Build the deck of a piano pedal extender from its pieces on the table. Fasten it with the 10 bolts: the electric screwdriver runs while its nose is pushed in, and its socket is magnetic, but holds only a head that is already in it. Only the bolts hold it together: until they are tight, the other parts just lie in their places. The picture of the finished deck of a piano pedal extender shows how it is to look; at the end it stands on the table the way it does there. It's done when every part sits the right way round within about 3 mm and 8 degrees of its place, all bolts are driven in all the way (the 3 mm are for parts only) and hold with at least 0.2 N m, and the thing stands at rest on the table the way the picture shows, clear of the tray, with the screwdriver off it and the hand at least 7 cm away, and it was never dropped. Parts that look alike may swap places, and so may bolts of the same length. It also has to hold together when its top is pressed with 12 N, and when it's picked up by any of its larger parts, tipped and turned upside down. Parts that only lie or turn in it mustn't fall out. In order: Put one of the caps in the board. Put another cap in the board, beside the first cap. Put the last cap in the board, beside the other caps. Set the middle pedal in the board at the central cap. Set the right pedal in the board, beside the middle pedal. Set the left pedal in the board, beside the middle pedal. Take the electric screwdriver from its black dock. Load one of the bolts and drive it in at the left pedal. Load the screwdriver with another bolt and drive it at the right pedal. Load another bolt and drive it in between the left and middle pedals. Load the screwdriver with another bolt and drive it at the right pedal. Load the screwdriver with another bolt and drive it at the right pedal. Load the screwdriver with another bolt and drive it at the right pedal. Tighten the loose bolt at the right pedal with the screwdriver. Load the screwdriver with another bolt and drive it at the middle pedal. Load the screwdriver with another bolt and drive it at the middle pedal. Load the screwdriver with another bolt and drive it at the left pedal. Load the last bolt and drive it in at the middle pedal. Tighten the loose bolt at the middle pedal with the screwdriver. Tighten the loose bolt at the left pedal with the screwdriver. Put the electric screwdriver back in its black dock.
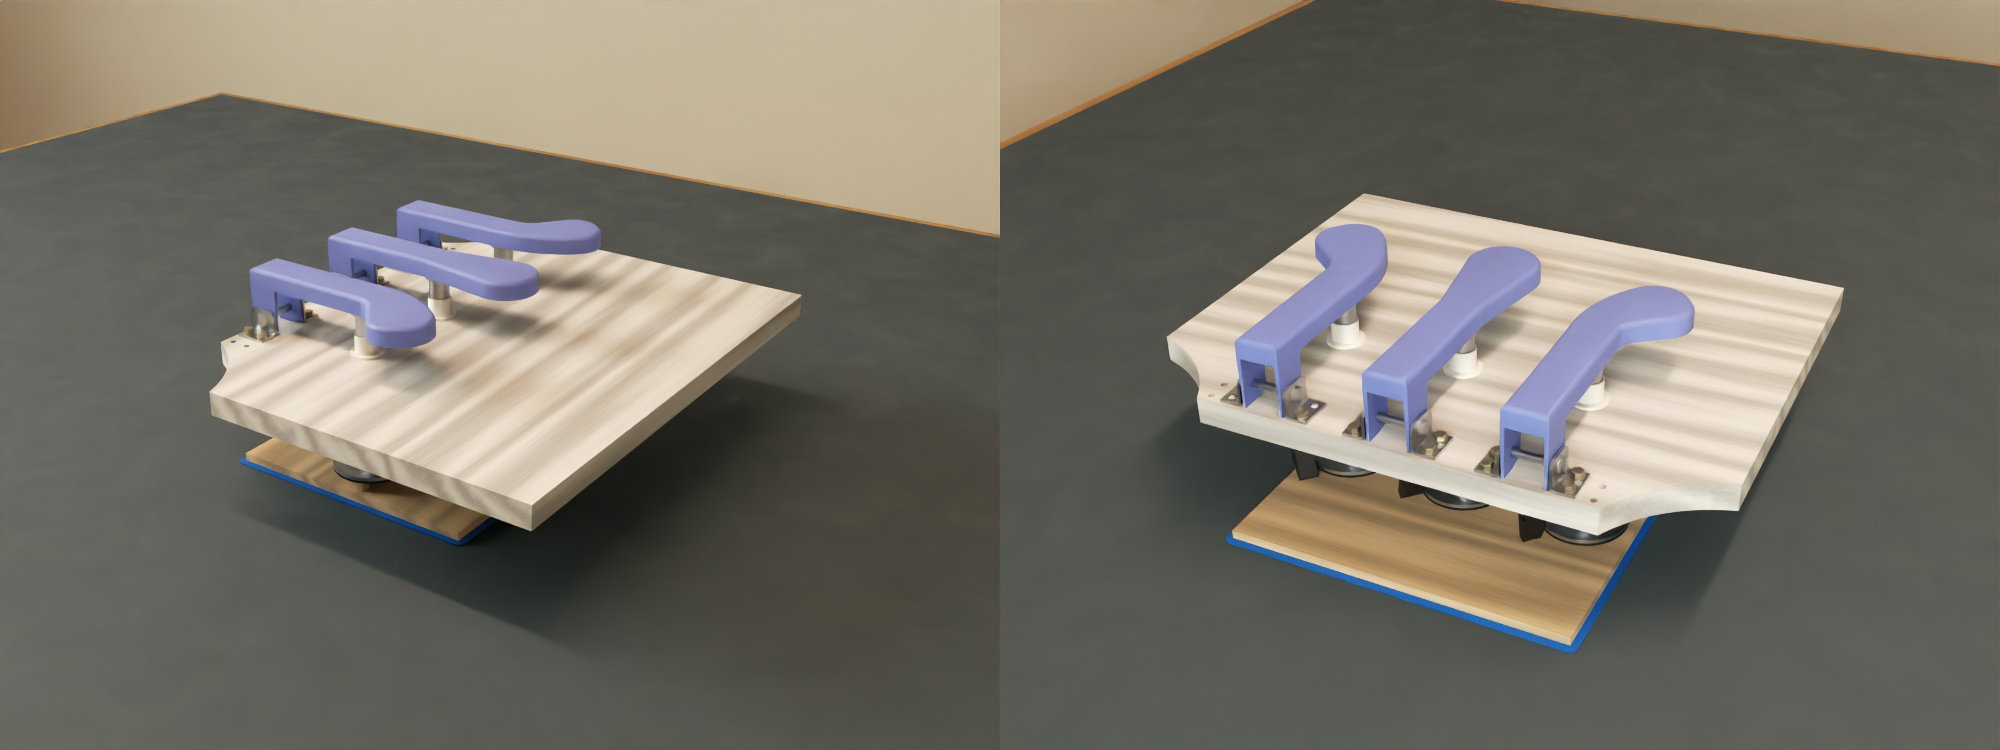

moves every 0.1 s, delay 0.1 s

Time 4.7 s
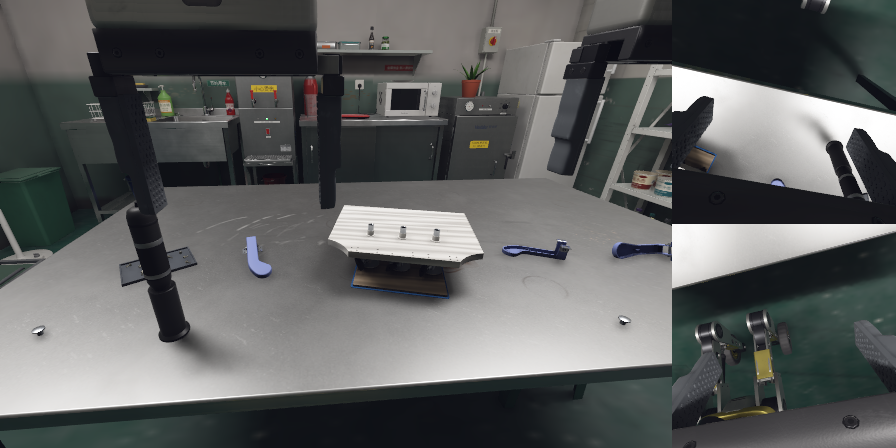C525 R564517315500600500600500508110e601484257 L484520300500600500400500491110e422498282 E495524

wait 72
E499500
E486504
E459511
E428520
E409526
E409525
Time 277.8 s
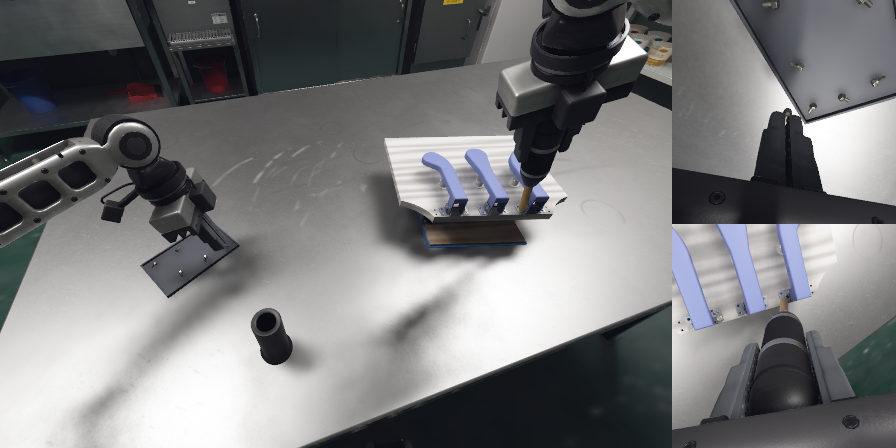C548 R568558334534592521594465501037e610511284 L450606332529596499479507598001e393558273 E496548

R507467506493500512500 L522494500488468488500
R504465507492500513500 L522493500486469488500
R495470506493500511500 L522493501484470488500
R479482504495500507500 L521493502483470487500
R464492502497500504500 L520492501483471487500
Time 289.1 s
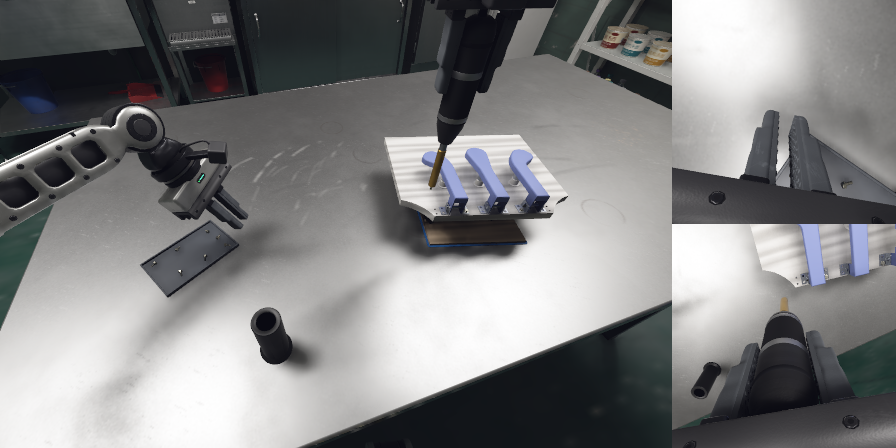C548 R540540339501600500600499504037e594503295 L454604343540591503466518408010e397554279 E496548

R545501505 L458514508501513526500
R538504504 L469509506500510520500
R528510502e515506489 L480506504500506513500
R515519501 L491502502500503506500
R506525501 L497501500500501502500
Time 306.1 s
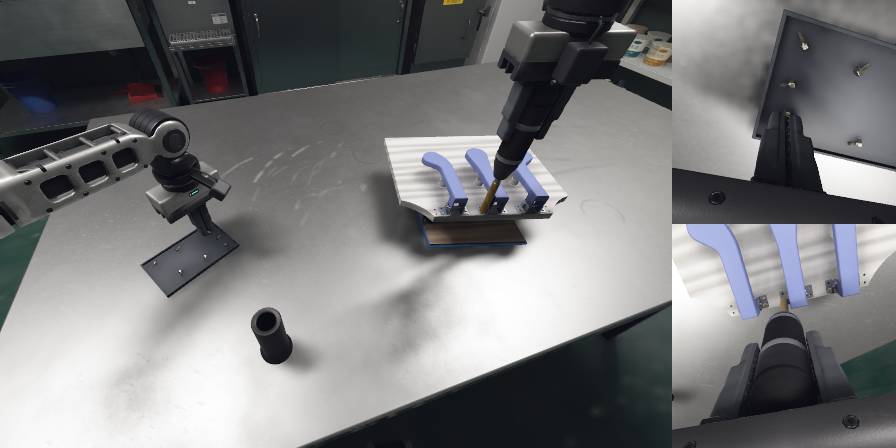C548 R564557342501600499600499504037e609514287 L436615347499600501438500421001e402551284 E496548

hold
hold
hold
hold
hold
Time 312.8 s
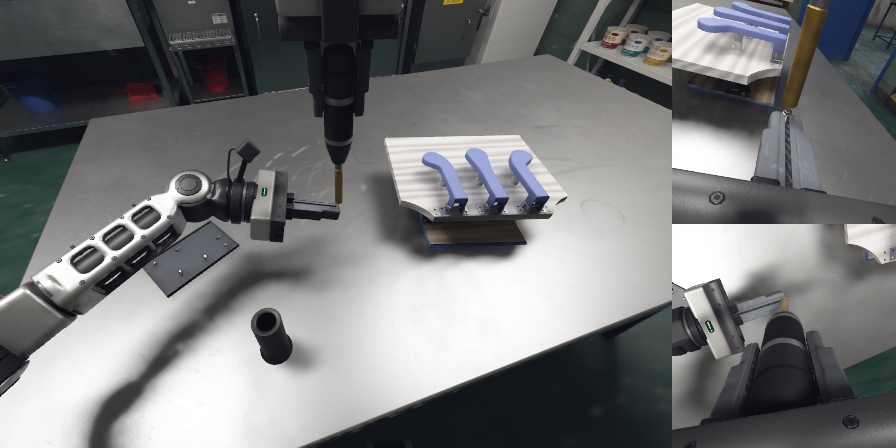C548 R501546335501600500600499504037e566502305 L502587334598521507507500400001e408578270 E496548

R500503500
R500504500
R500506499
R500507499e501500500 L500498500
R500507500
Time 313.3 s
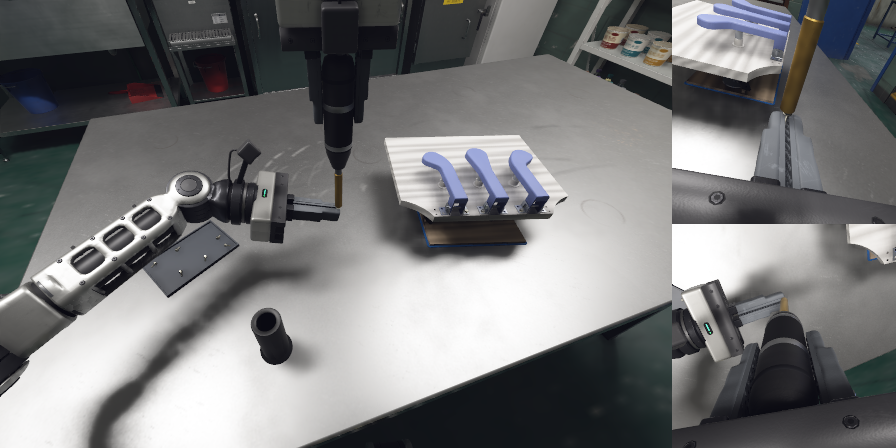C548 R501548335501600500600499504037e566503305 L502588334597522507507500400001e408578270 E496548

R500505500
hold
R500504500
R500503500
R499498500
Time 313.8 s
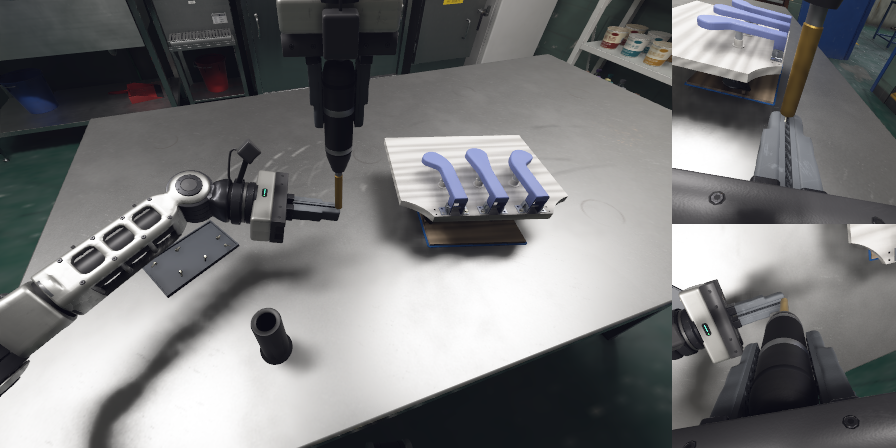C548 R501549335501600500600499504037e566503305 L502588334597521507507500400002e408578270 E496548

R499495501
hold
hold
hold
hold
R500500500
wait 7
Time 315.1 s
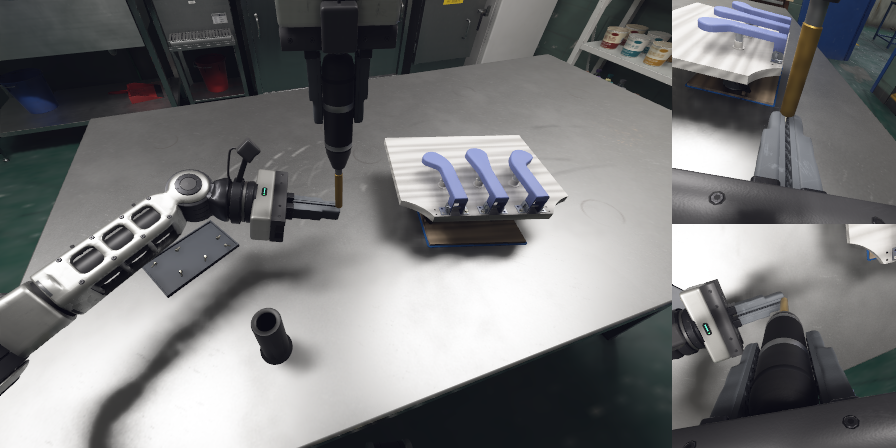C548 R501548335501600499600499504037e566502305 L502587334598521507507500400001e408578270 E496548

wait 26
L500499500500500500514
L500500500
hold
hold
hold
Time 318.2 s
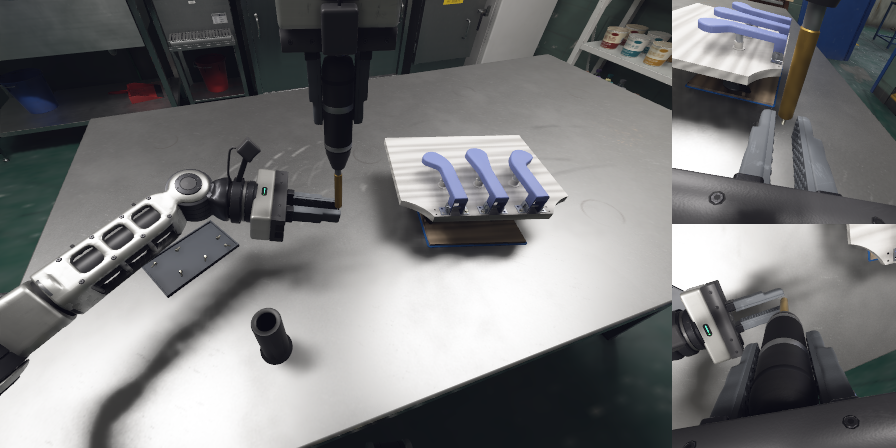C548 R501548335501600500600499504037e566503305 L502587334598521507507500400015e408578270 E496548

R500493499 L495500499
R500485499 L487499499501500500495
R505480500 L483498498506503502500
R513480501 L486497495514507504500
R526486503 L490495493522510507500
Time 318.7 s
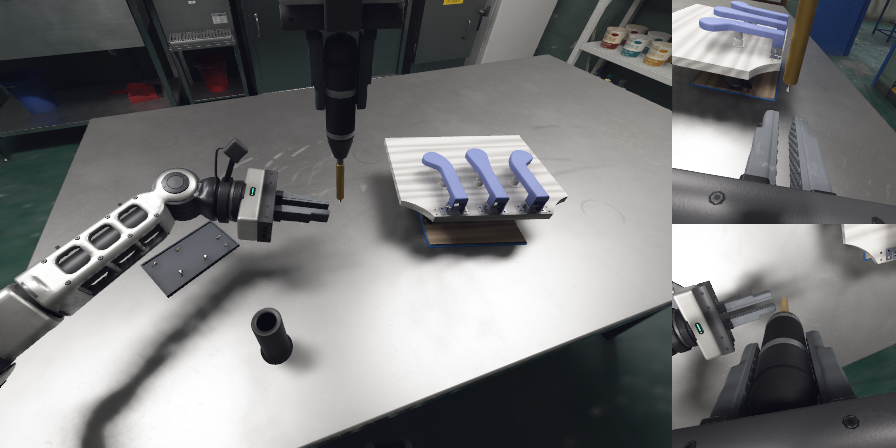C548 R503542335501600500600499504037e566501304 L497587334597522506504506400010e406578269 E496548

R537493503e529499493 L493495491528513509500
R546497505 L493495491531514510500
R550499507 L492496491532515510500e492488505
R552499508 L490497492531516510500
R553499508e535505486 L490498493531517510500
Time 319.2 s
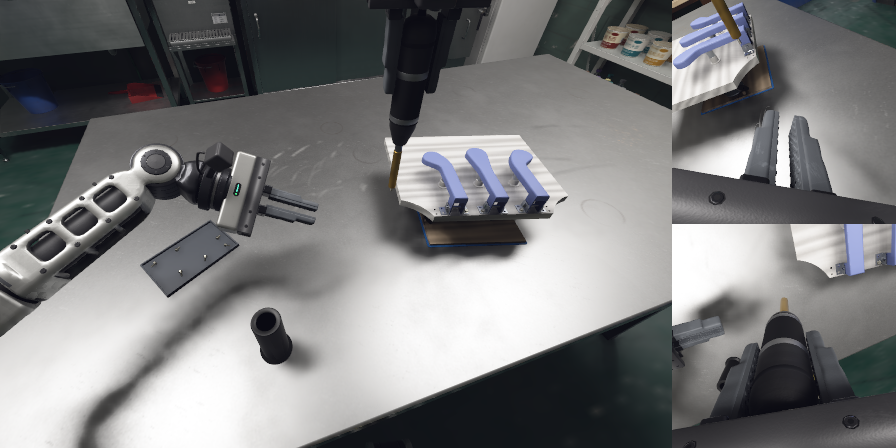C548 R525540338500600500600500504037e581501300 L492584329593538498476554419010e402573270 E496548

R553499507 L489499493530519510500
R553499505 L489500492529520509500
R553499505 L487502493529520509500
R553497505e525506482 L486502494529521508500
R554497506 L486503495528522508500
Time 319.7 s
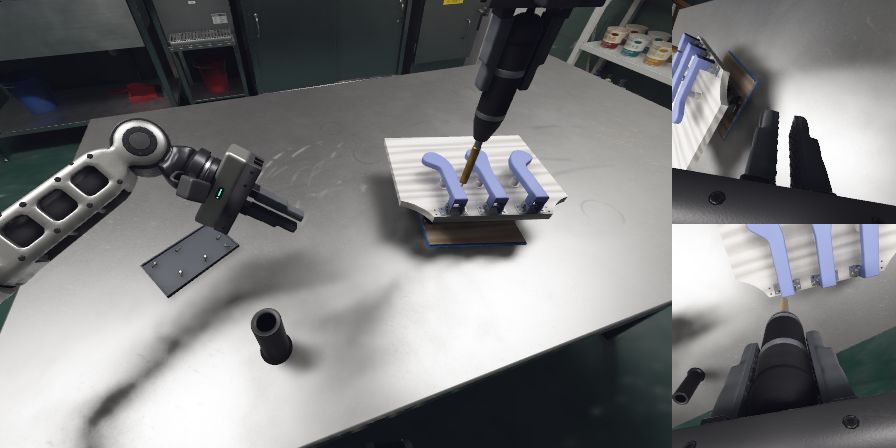C548 R553540341500600500600500504037e599506292 L486584325583556493445578472010e399569272 E496548

R554498506 L486504496527523509500
R554499505 L484505496526524509500
R554499504e516504485 L482506496525525508500
R548500504 L481507496524526508500
R538503505 L481509497523527509500
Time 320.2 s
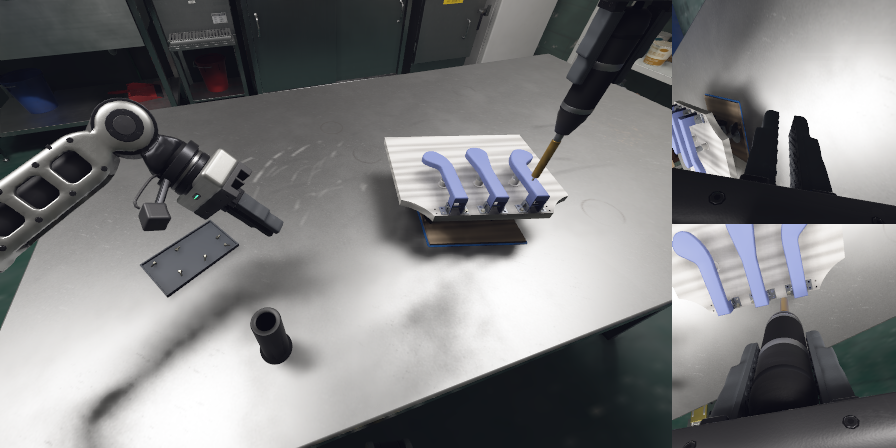C548 R582540344500600499600500504037e610509283 L477587323569572491435567537010e397565272 E496548

R525513505 L480509498522528509500
R513524503 L479509498521528508500
R505528500 L478510497520529508500
R500523499 L478510497520530509500
R498514499 L477511498518531509500
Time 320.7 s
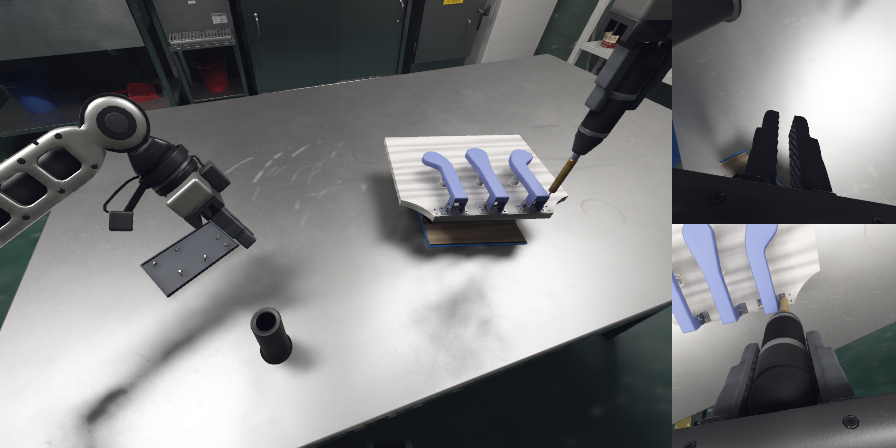C548 R591550345501600500600499504037e614514280 L466592322551585490460534586010e395562272 E496548

R498505500 L477512497517531509500
L476514498515532509500e493492496
L474515498514533509500
L473514499513533509500
L473514499512533510500
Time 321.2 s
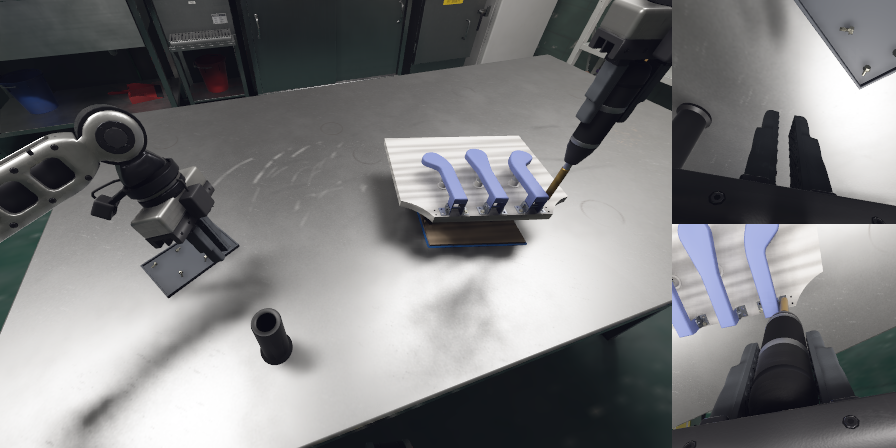C548 R591553345501600500600499504037e615516280 L453599321531595492514503599010e391558270 E496548

L474515499510534510500
L474516499508534510500
L474516499507533510500
L475515498506532510500
L479512499505527508500
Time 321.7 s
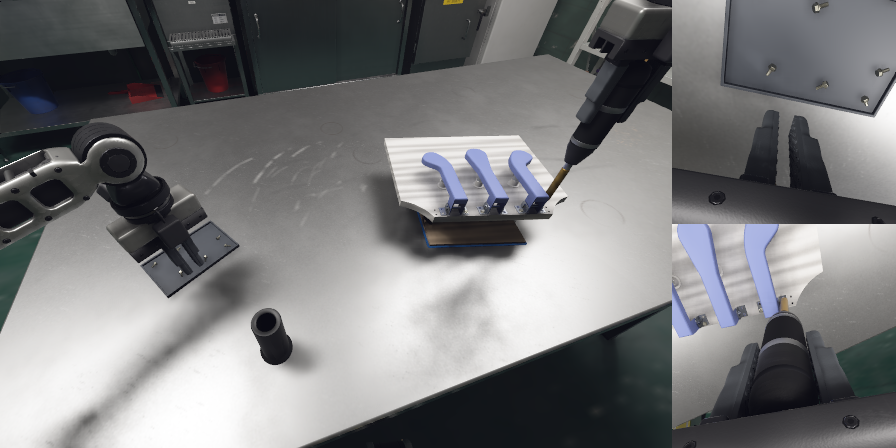C548 R591553345501600499600499504037e615516280 L439607320509599496569497572010e388557267 E496548

L485509499504520506500
L491505499502512504500
L496502500
hold
L501500500
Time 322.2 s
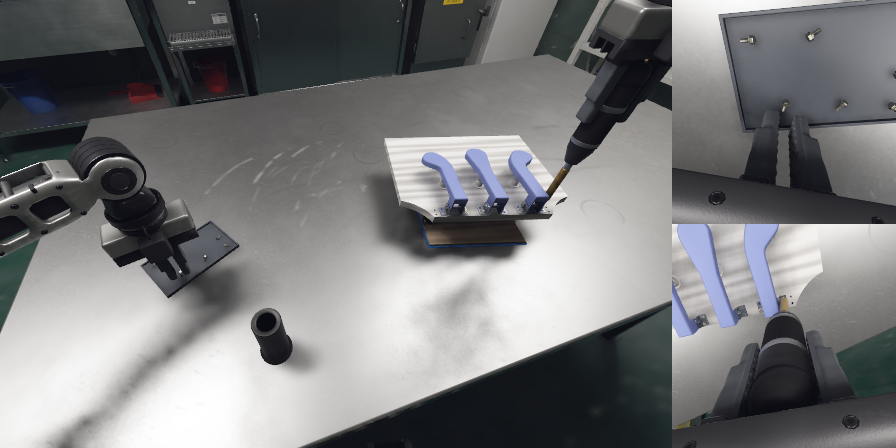C548 R591553345501600499600499504037e615516280 L433611320500600499585500552010e387556266 E496548

hold
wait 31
R500500500 L499502501
R500503500 L497506502
R500504500 L496509502
R499504500 L497510501
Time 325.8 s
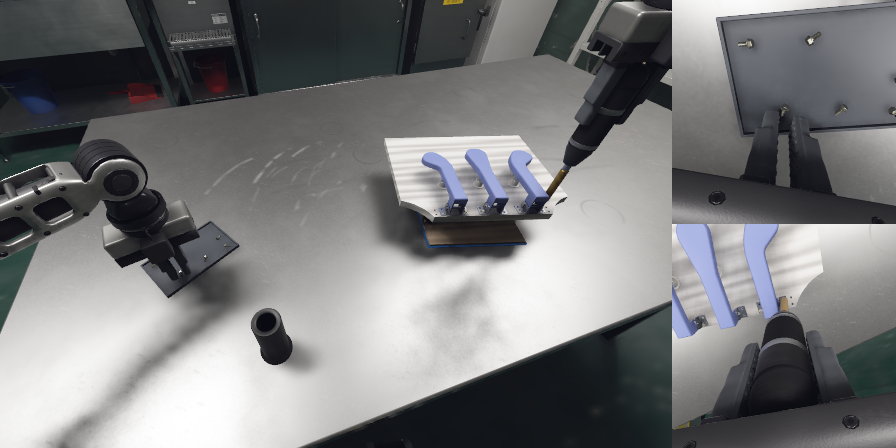C548 R591554345501600499600499504037e615516280 L433612320501600498585500552010e387556266 E496548

R499502500 L499507500
R499501500 L500503500
L500501500500500500489
R499500499
hold
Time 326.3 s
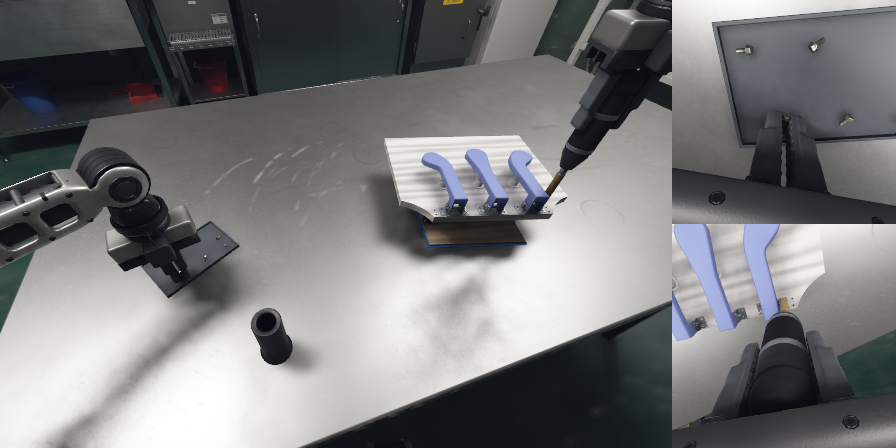C548 R591556346501600499600499504037e615517280 L433615321501600498585500552006e387557265 E496548

R500501500
L499499500
L499498501
R500499500 L498499502
L497501503
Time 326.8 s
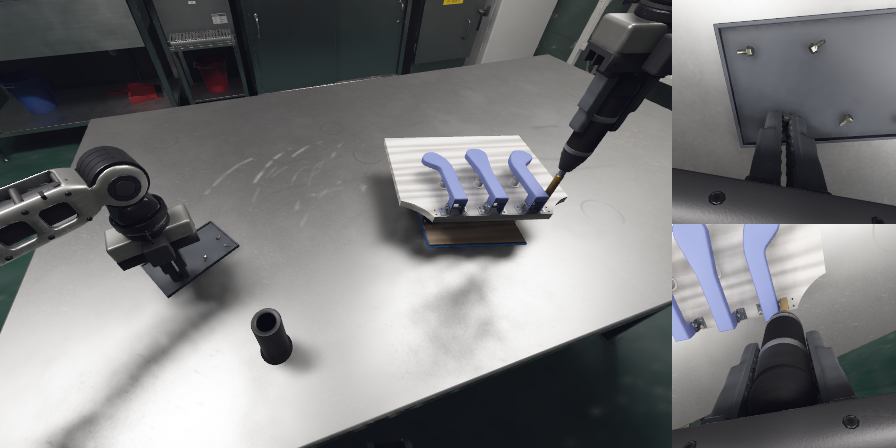C548 R591557346501600499600499504037e615517280 L432614321501600498585500552006e387557265 E496548

L497502502
hold
L500500500500500500514
L500500500500500500506
hold
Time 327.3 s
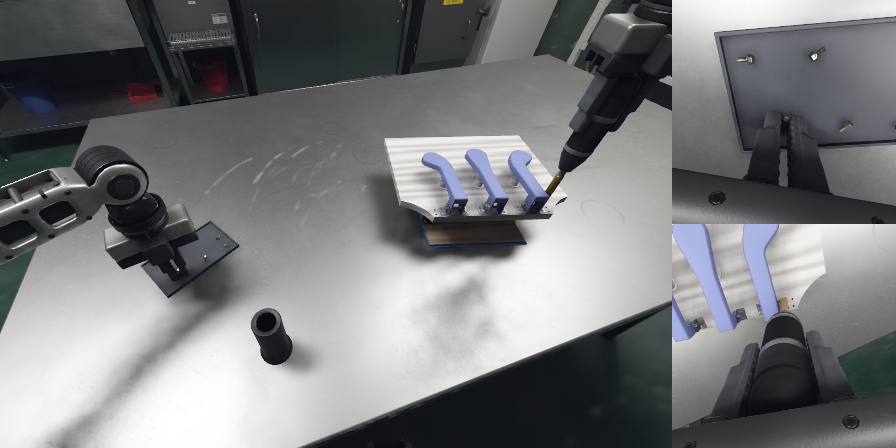C548 R591557346501600499600499504037e615517280 L431615322501600498585500552019e387557265 E496548

hold
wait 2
L500500498
L501499496
L502499496
L501499498
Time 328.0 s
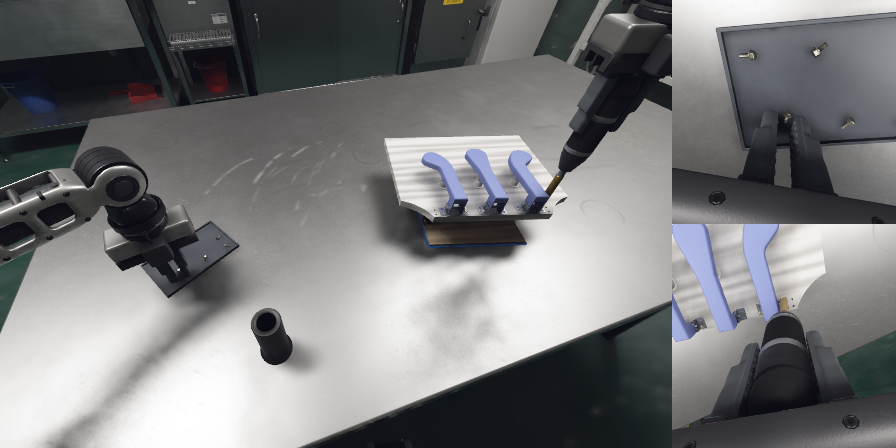C548 R591557346501600499600499504037e615517280 L432615321501600498585500552012e387557265 E496548

hold
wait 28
R500500499 L500500500500501500500
R500503499 L500501499
R500505500 L500501499500502500500
R500506501 L500501500500503500500
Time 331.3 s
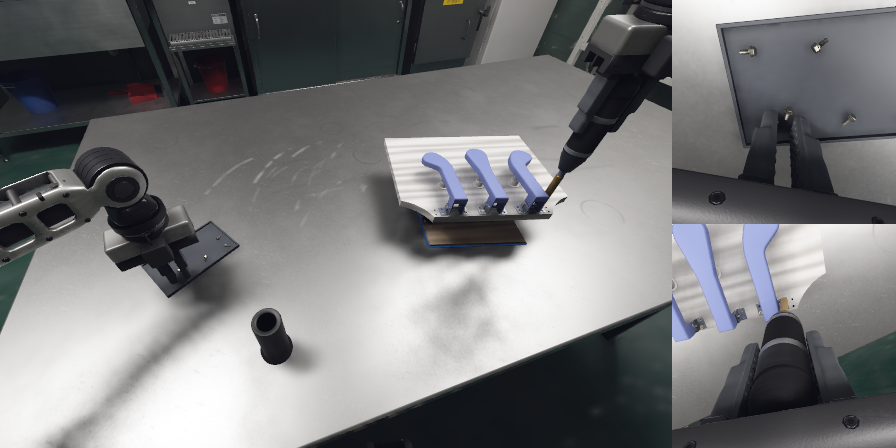C548 R591557346501600500600499504037e616517280 L432615320501600498586500551012e387557265 E496548

hold
R500504500 L500501501500502500500
R500504500 L500501500500502500500
R500504499
hold
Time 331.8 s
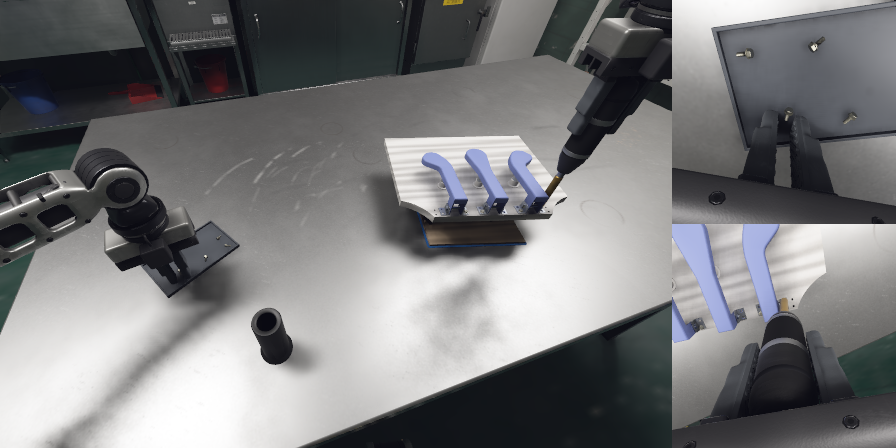C548 R591558346501600500600499504037e615517280 L432615321501600499588500548012e387557265 E496548

R501504500
L501501500
hold
R500504500
hold
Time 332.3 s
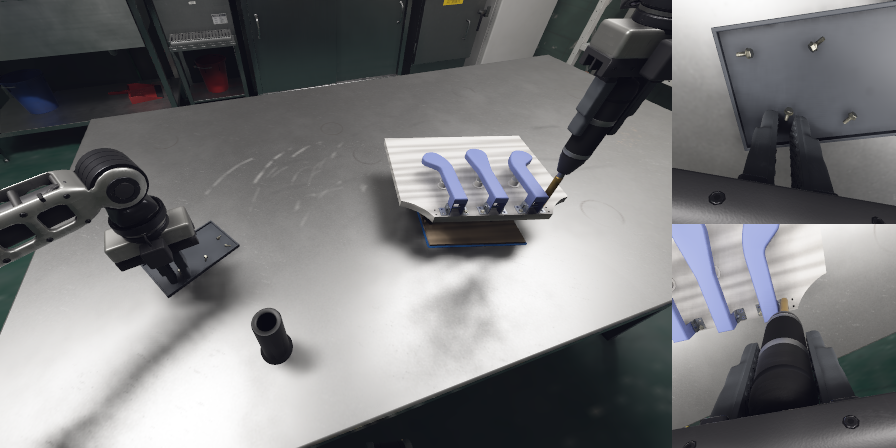C548 R591558345501600500600499504037e616518280 L432615321500600499588500548012e387557265 E496548

R500505500
hold
hold
hold
R500505500
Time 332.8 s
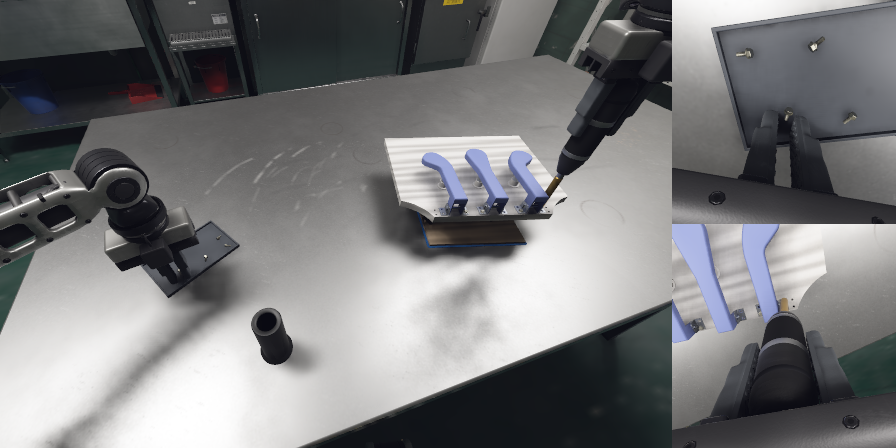C548 R591558345501600500600499504037e616518280 L432615321500600499588500548012e387557265 E496548

hold
hold
hold
hold
hold
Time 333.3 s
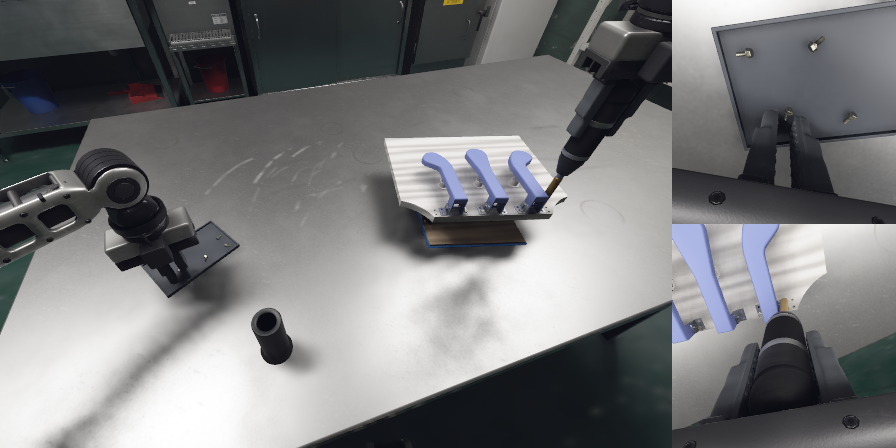C548 R591558345501600500600499504037e616518280 L432615321500600499588500548012e387557265 E496548

hold
hold
hold
hold
hold
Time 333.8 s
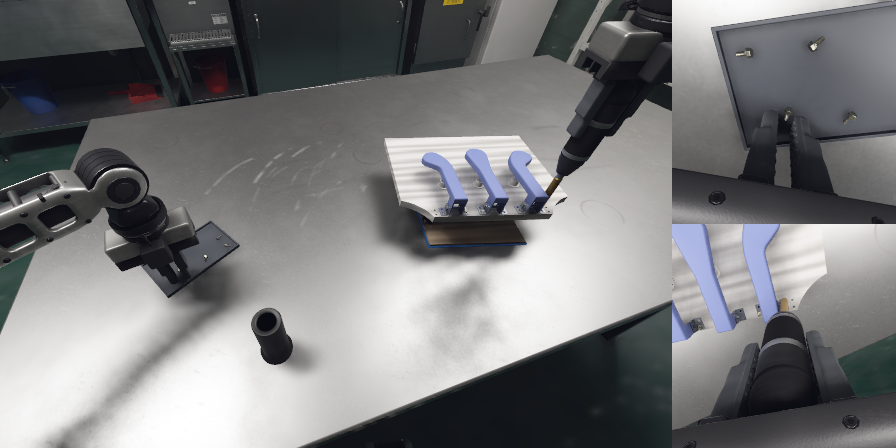C548 R591558345501600500600499504037e616518280 L432615321500600499588500548012e387557265 E496548

hold
hold
hold
hold
hold
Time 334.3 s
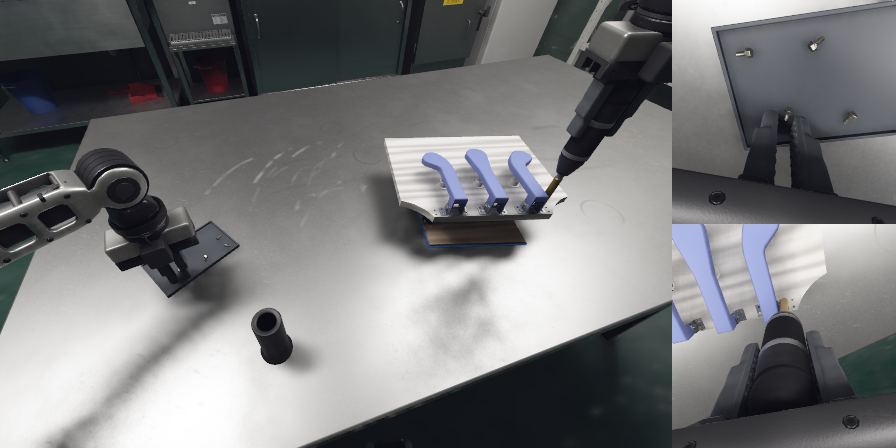C548 R591558345501600500600499504037e616518280 L432615321500600499588500548012e387557265 E496548

hold
hold
hold
hold
hold
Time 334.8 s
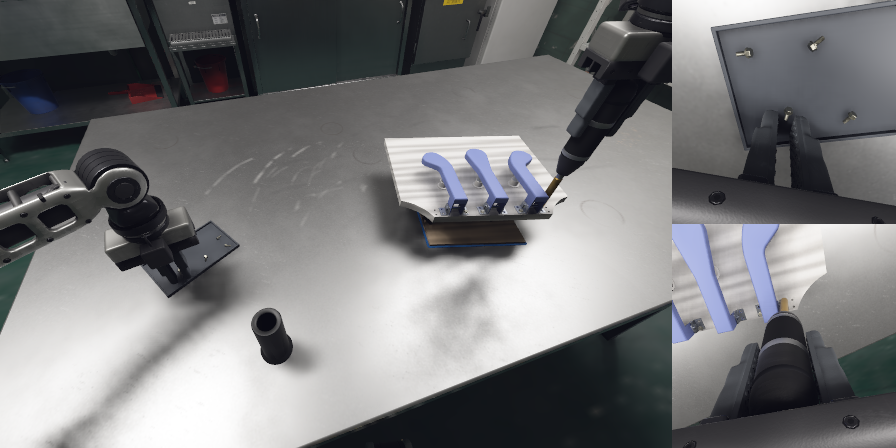C548 R591558345501600500600499504037e616518280 L432615321500600499588500548012e387557265 E496548

hold
L500501500500500500488
hold
hold
hold
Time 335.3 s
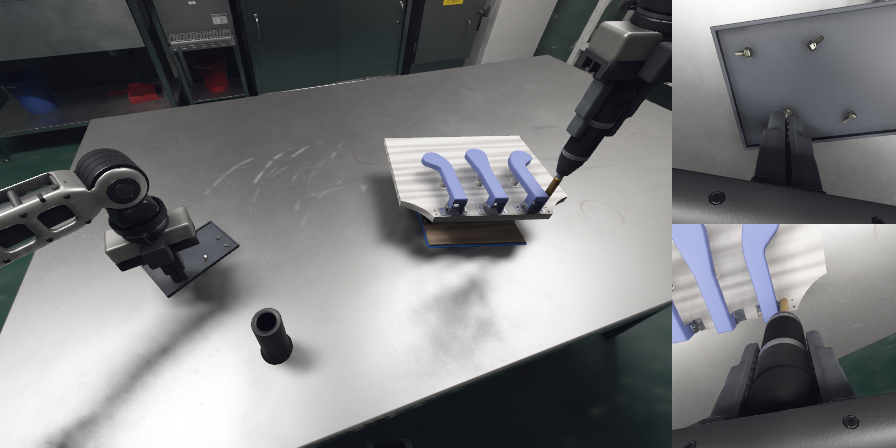C548 R591558345501600500600499504037e616518279 L432615321500600499588500548001e387557265 E496548

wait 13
R500503500 L500499500
R503500498501500503500 L501492500500499499500
R507497495504500506500 L503485501500496498500
R513498491508499510500 L508486502499488496500
R517500487510500514500 L514491503498479494500
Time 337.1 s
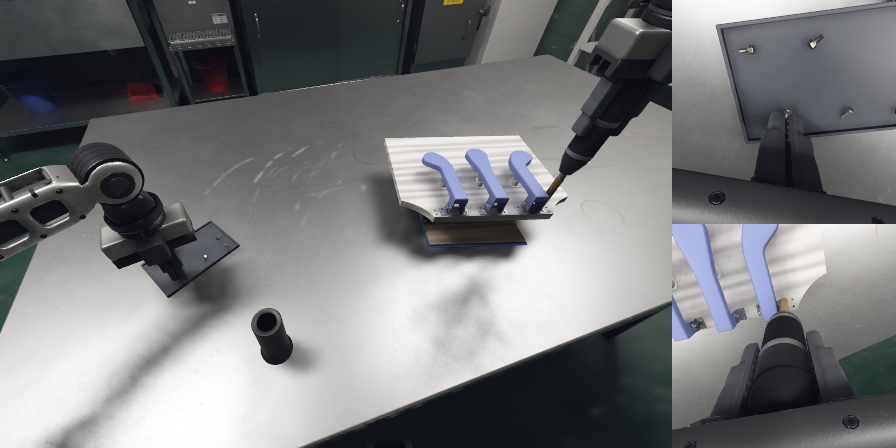C548 R592558344497600502600503504037e618518277 L432612320502600499587499550001e386556265 E496548

R519501486511500515500 L518494503496471492500
R517502486511500514500 L519495503496466490500
R515502488509500512500 L520495504495465489500e502503501
R511500491507500509500 L522495505494465489500
R506492495 L521494505493465490500
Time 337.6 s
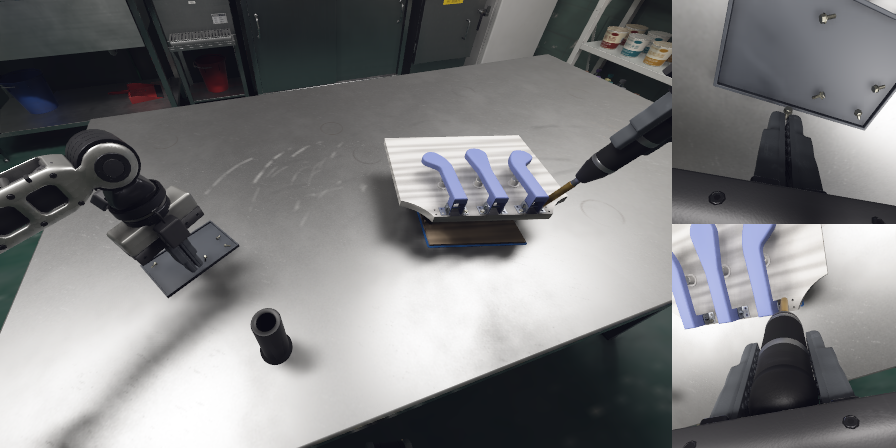C548 R601559338472594521596527507037e628526257 L441608322518598497549493587001e388558266 E496548

R502482498499500499500 L520494504491465490500
R496471502495500493500 L521494504490465489500
R490465506492500489500e488480531 L521495505488466489500
R482464507491500488500 L521494505487467489500
R475467506491500489500 L521494503485467488500
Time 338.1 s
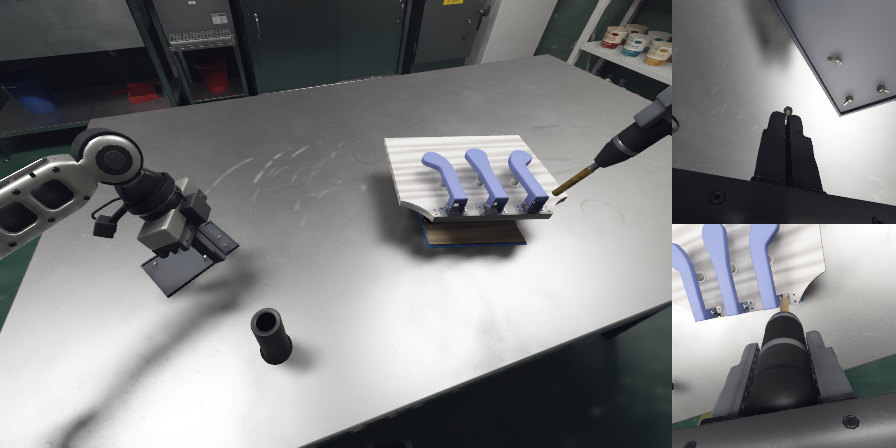C548 R601549337477596517597523507037e626522262 L453605325538593499487506599001e390561267 E496548

R466479504494500492500 L521493503484468488500
R458490502497500495500 L521494504483469489500
R452499499498500497500 L521493504481470489500
R448501499498500498500e485490518 L521493505480470488500
R446501499498500498500 L520493504479471488500e504506501
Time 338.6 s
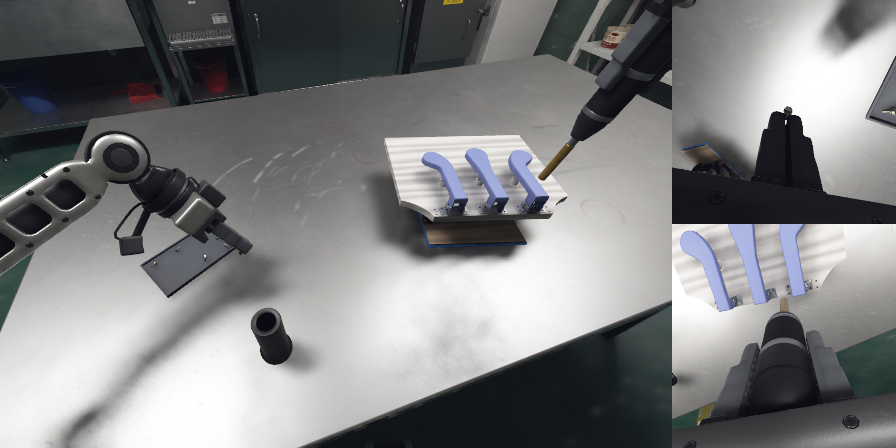C548 R582540339490599507599509505037e617514276 L464601327557583500440541569001e393566267 E496548

R445500499499500498500 L520493504478472488500
R446500498499500498500 L519492504477473488500
R446499497498500499500 L519493503476474488500
R446498499498500499500e470487523 L520493503475476488500
R446499501499500498500 L521493503473477488500
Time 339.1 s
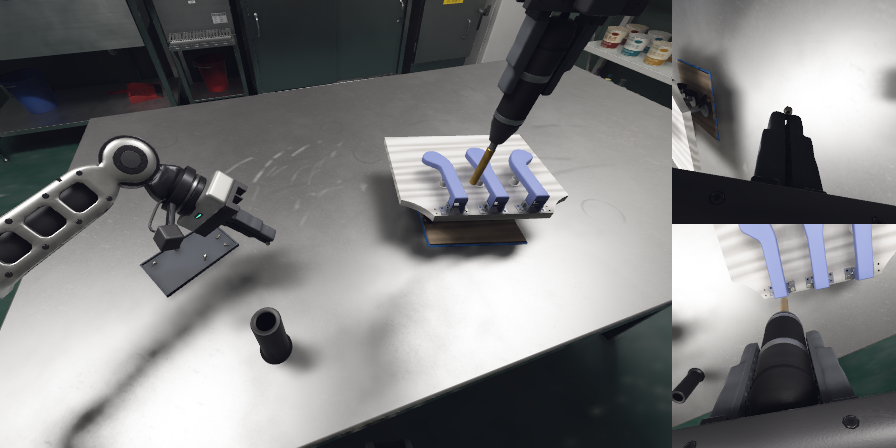C548 R553540338494600504600506504037e605508288 L475597329573569502432572510001e396569267 E496548

R446499500499500498500 L520493504472478488500
R446500499499500499500 L520493504472479488500
R446500498499500499500e458490518 L519492504471480488500
R446501498499500498500 L519492503470481487500
R447500498499500498500 L519492503469482487500
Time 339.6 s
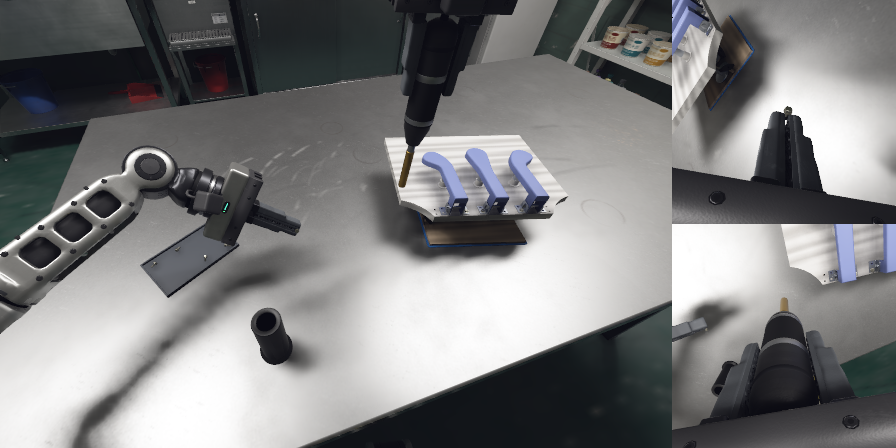C548 R524541338498600502600502504037e585503299 L486593331585552503457573448001e401574268 E496548

R452500498499500499500 L520492503469484488500
R464500498499500499500 L520492504468486488500
R477500499 L520493504468487487500
R489500500 L519492503469488487500
Re497497499 L516492503471489489500e507504501
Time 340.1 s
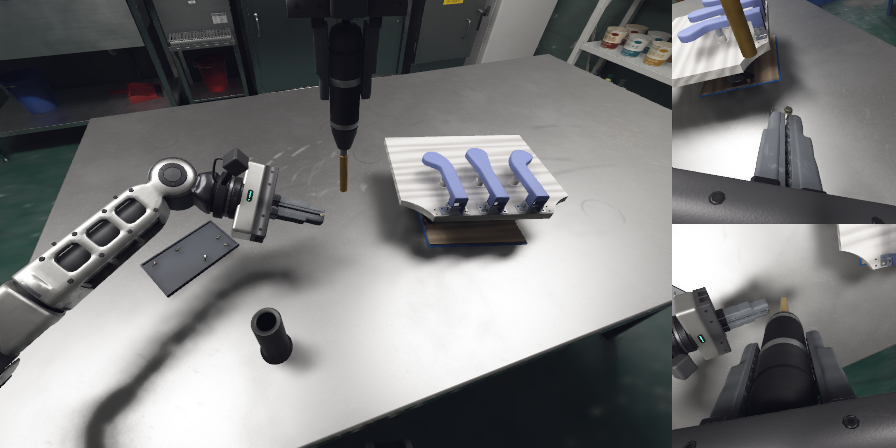C548 R502541337501600500600499504037e565501304 L496589333594532504492535407001e407578269 E496548

L512494503477492491500
L508496502485495494500
L504498501493497497500
hold
hold
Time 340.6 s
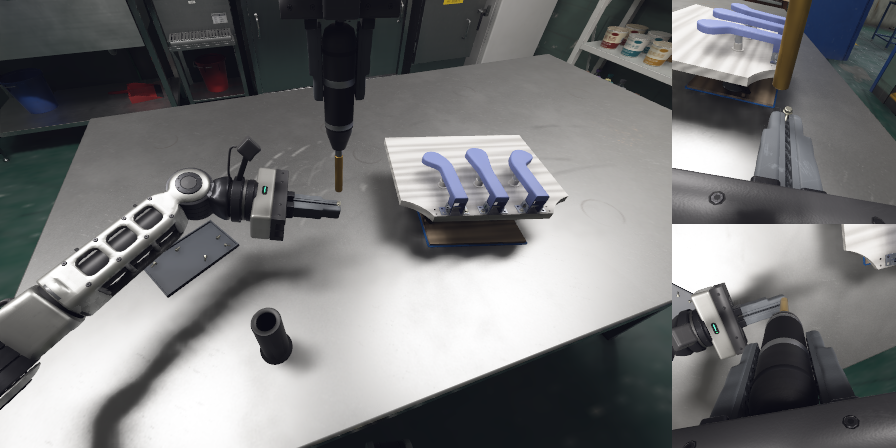C548 R501542337501600500600499504037e564500304 L502586335598520507507500400001e410580269 E496548

hold
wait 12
R500502496
R501506492
R501507492
R501506496
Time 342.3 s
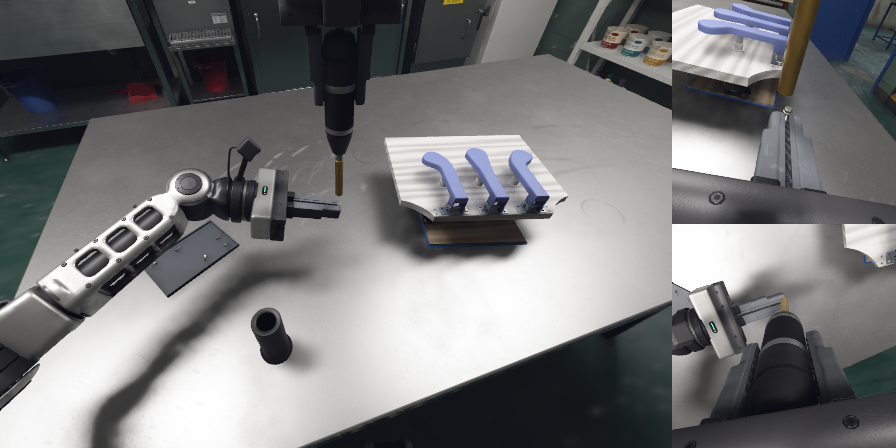C548 R502543336501600500600499504037e565501304 L502586335598520507507500400001e410580269 E496548

R501504500
R501503501
R500504500
R500507499
R500508500
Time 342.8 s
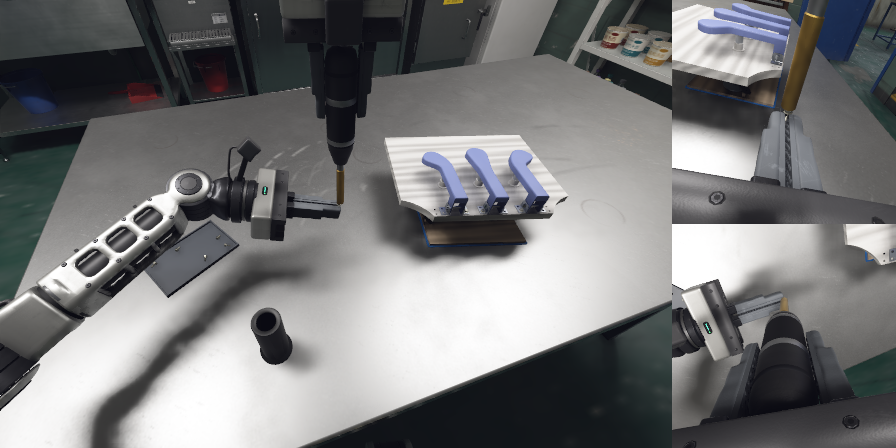C548 R502546335501600500600499504037e567502305 L502587334598521507507500400001e410580269 E496548

R500508500
R500507500 L501495500500500499500
hold
R501505500500500499500 L500495500
hold
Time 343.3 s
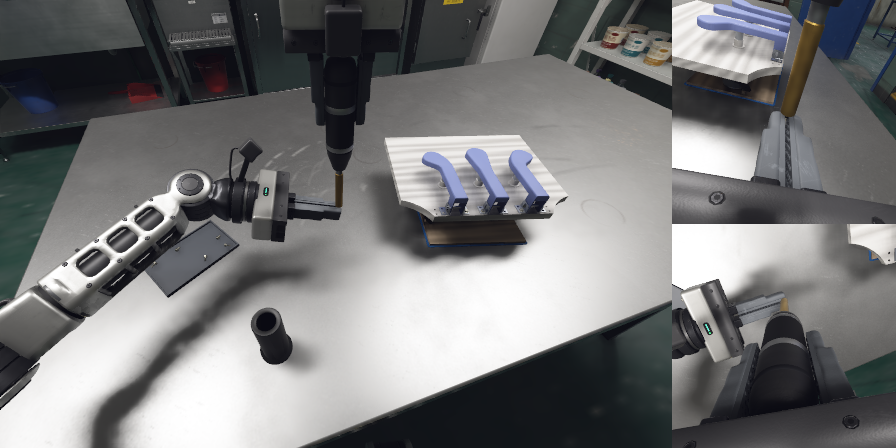C548 R502548335500600500600500504037e567503305 L502587334597522507507499400001e410580270 E496548

R499500500
R500496499
R500496499
hold
hold
